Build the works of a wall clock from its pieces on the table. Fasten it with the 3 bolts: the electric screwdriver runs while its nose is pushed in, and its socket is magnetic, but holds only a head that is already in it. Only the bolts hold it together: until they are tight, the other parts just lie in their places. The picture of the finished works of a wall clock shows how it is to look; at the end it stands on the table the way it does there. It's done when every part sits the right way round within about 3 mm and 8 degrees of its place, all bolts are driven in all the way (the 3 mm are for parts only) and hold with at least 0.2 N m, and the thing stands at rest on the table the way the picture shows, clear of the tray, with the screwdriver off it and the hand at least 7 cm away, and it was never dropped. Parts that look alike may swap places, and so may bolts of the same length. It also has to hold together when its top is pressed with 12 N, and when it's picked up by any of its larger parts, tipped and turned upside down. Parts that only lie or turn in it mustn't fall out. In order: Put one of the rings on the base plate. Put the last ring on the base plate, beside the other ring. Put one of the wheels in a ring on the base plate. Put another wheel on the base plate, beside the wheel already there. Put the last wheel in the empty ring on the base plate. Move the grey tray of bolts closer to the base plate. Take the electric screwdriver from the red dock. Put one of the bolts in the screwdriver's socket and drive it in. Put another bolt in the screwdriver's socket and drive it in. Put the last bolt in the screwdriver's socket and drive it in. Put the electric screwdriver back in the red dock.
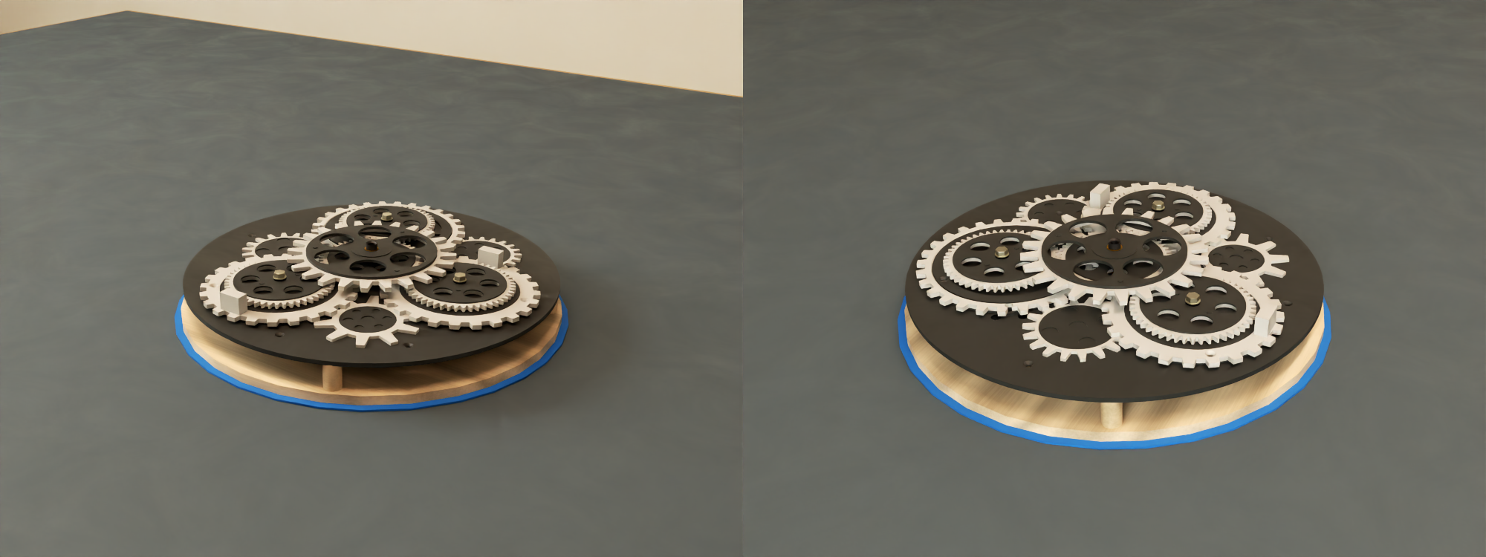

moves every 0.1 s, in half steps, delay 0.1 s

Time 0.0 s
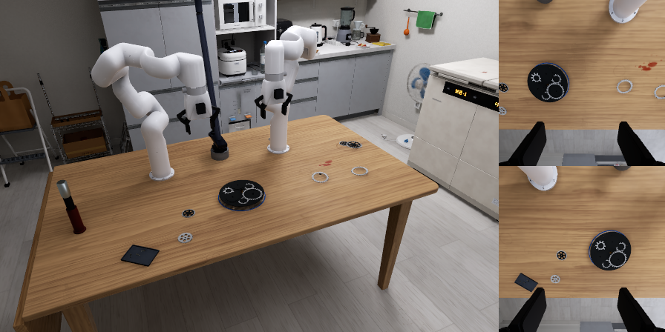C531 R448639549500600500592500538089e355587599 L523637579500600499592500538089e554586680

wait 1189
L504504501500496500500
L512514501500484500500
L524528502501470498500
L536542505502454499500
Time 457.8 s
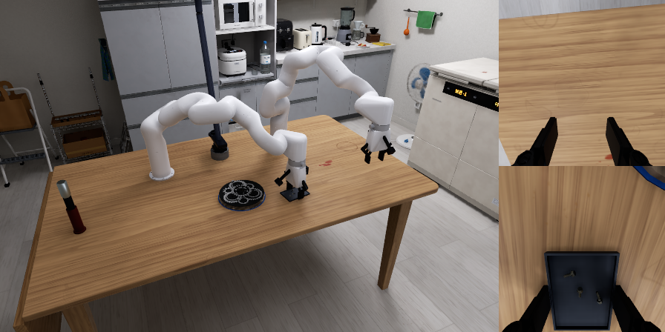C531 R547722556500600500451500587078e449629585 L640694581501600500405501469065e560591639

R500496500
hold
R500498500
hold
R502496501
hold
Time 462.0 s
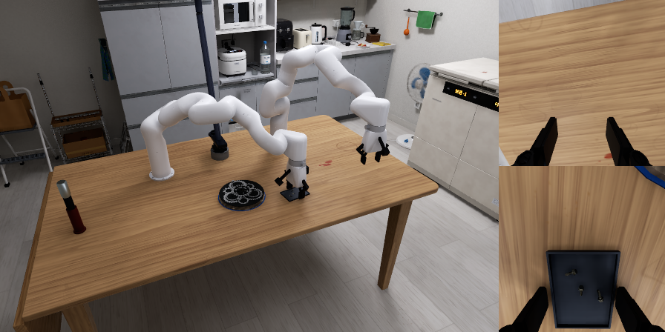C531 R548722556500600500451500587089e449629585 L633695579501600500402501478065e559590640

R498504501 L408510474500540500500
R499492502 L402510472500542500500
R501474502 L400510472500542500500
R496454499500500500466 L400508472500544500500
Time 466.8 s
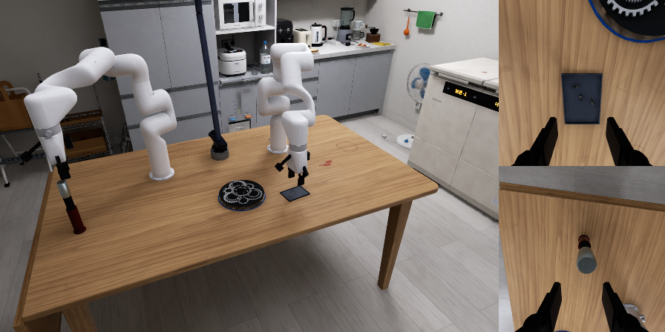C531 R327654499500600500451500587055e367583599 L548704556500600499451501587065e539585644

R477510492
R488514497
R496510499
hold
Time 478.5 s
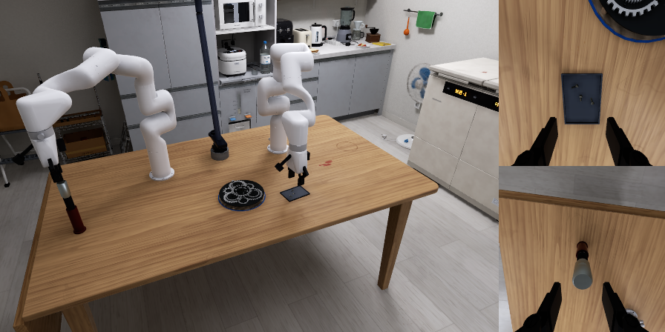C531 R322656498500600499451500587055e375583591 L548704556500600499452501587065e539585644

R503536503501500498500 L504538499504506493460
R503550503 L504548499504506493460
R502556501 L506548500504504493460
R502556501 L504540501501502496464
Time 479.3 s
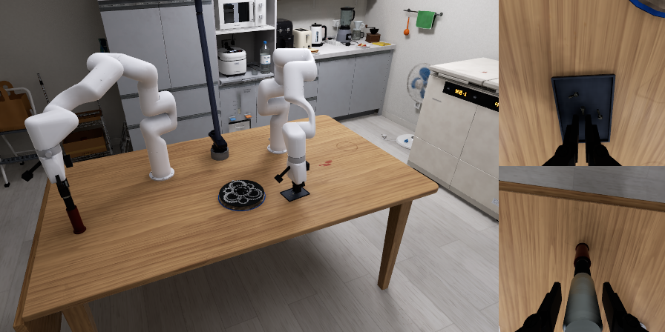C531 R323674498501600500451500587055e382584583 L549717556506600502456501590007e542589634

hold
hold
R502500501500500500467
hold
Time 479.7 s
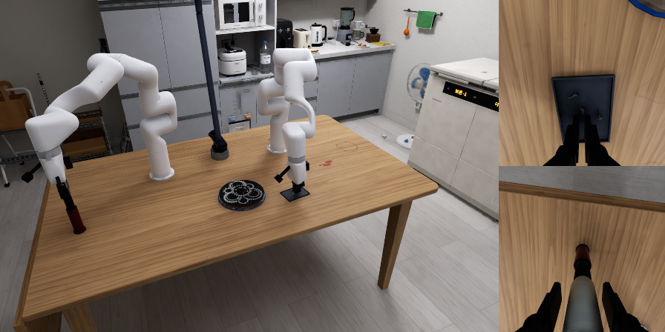C531 R323674498501600500451500587055e383584582 L549717556506600502455501590007e542589634

R500500500
hold
hold
hold
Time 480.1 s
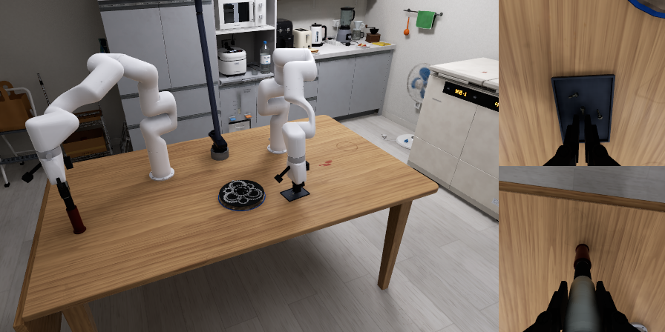C531 R323675498501600500451500587035e383584582 L549717556506600502455501590007e542589634

hold
hold
hold
hold
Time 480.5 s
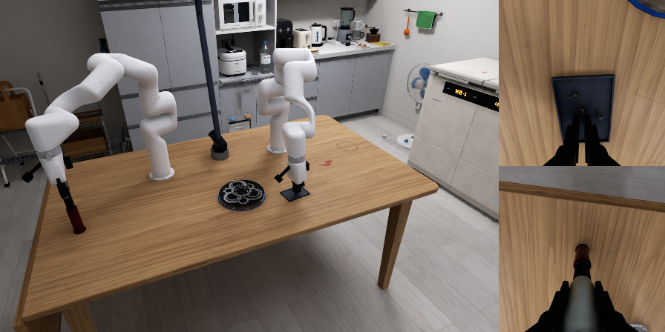C531 R323675498500600500451500587034e383584582 L549717556506600502455501590007e542589634

hold
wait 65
L499502502502498499500
L501502504502494499500
L499504504
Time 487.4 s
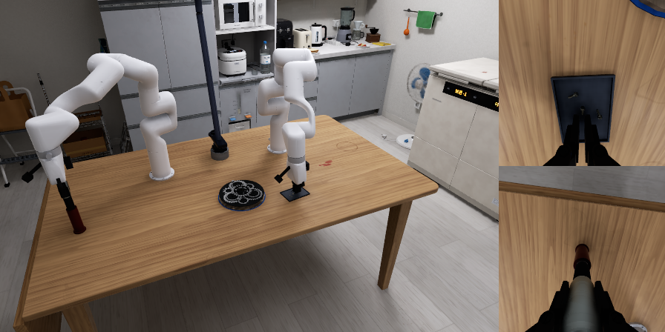C531 R323675498500600500451500587034e383585582 L549717556506600503455500589007e542589634

L501504502
L498506501
L500506500500498500500
L500506500
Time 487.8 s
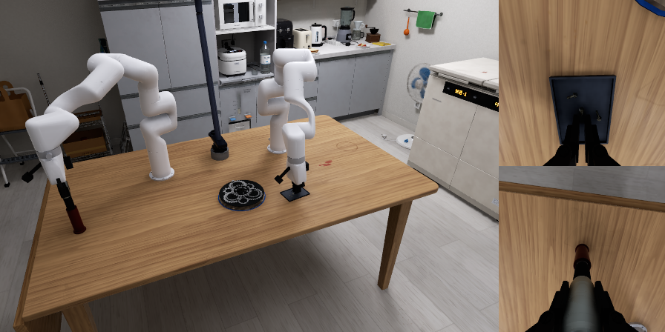C531 R323675498500600500451500587034e383585582 L549718556507600503453500588007e542589634

L500504500
L500504500
L500506500
L500506500
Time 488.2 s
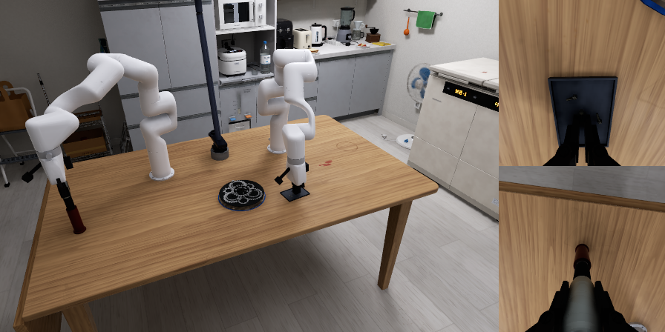C531 R323675498500600500451500587034e383585582 L549719556507600503452500588007e542589633

L500506500
hold
hold
L500504500
hold
L500502500
hold
hold
hold
hold
L500504500
hold
hold
hold
hold
hold
hold
hold
L500502500
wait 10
L500504500500500500495
hold
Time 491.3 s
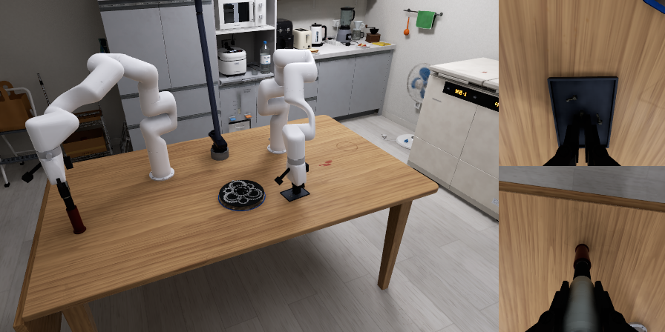C531 R323675498500600500451500587034e383585582 L549719556506600503452500588007e542590633

hold
hold
hold
hold
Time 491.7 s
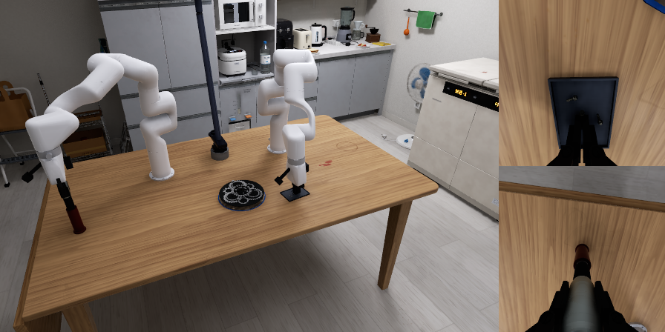C531 R323675498500600500451500587034e383585582 L549719556506600503452500588002e542590633

hold
hold
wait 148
R500492500 L499494502
R500478500 L499476502
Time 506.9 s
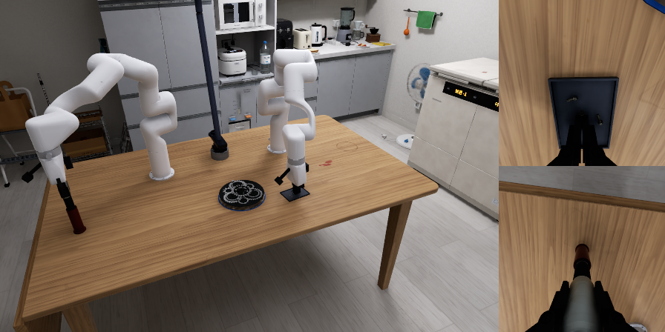C531 R323675498500600500451500587034e383585582 L549719556506600503452500588002e542590633

R498464499e489496518 L497462497499502504500
R496454499 L493456494497504510500
R500442500 L489470495498506516500
R500426500 L486484490496510524500
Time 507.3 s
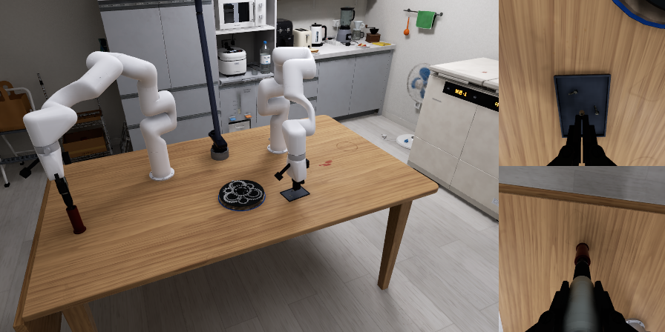C531 R323669498501600500451501587034e380584585 L548713556503600503454499589002e541588637

R498410501 L482498491496512532500
R499402502 L480500489492512537500
R501398502 L476500488492514539500
R510402503500498500500 L476502488492514539500
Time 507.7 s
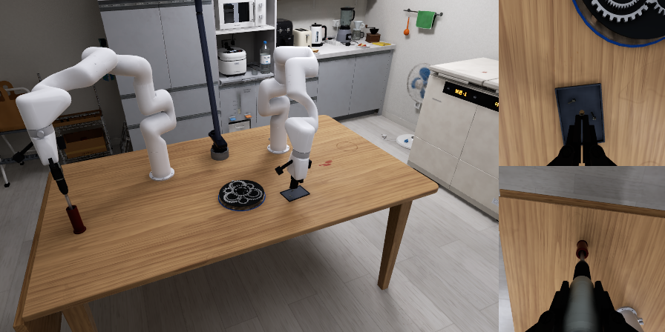C531 R323654499500600500451501587034e372583593 L545711554487599500460495592002e543588638

R523422506 L476500488492514537500
R545446510 L478500490494514538500
R568474516502498499500 L478498490494514540500e547522479
R589490522500496500500 L476500490494514540500
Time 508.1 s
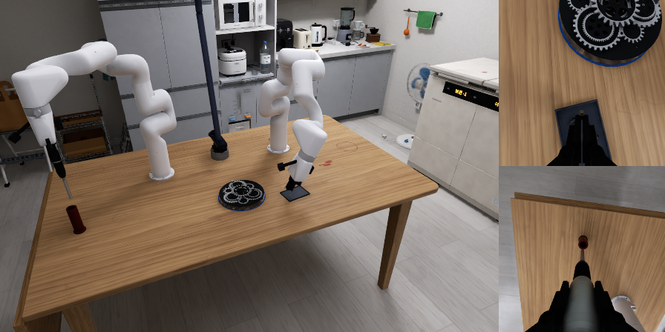C531 R328636500500600499451501587034e368583598 L540711552458591498474490596002e549590634

R604502523500494500500 L478500488492514539500
R604504521 L476498490492516539500
R604506523502496499500 L480498489494514540500
R605504524501496498500 L479498486494514540500
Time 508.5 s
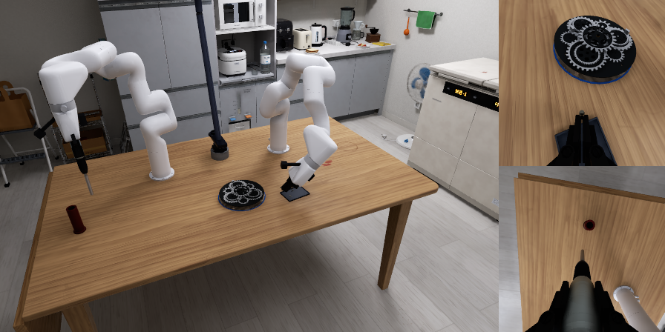C531 R345635504500600499448501586034e361585609 L535711550437577499486490598002e560596630

R605504526501496498500e485508525 L480500489494514538500
R607506526500496500500 L480498489494514538500
R605508526500494500500 L478498490494514538500
R603508525 L481498493494512538500
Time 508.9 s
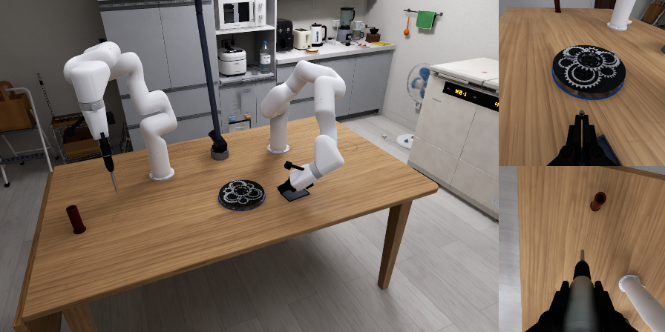C531 R370637510500600499446501584034e359587615 L530710547416554504500493600002e570606623

R601506525501496498500e498502501 L481498493494512531500
R604504523 L485498494495510526500
R601506525502496501500 L487498494497508520500
R604504523500496500500 L495502497498504514500
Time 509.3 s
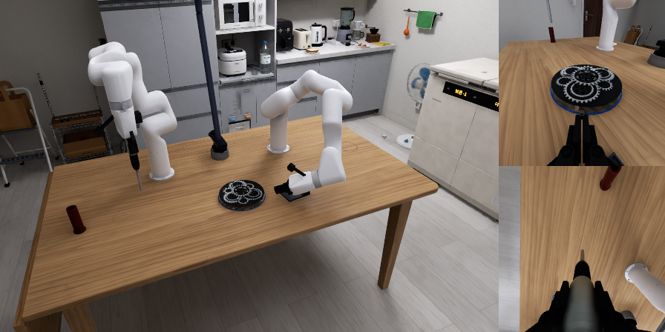C531 R392639515500600500443501583034e359587616 L526710545406534510510498599002e578617618

R603506525500496500500 L497500497497502510500
R604502523501496498500e511494480 L498500499499502504500
R605506524500494500500
R601508525500496500500
